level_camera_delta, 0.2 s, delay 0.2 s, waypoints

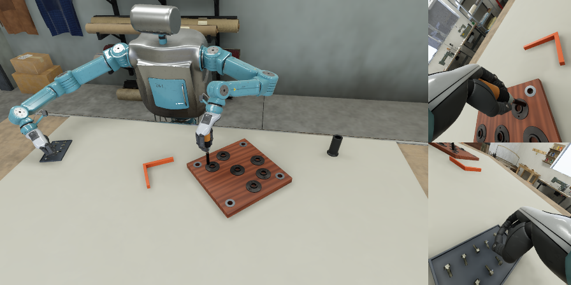R -751 777 904, 28 95 11, 52 -6 -85, 0, tips 18 41 105, 19 54 107, 7 45 64. L -50 660 792, 7 100 -4, 51 0 86, 21, tips 16 -23 125, 25 -60 126, 6 -57 126. Base. Camera 1550, -2 63 78, 100 3 0

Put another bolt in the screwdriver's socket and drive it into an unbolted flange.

R500495500501499500500t500502499i500497498m500500499 L500501500501501500485t502486497i498510496m500504499 B500500500
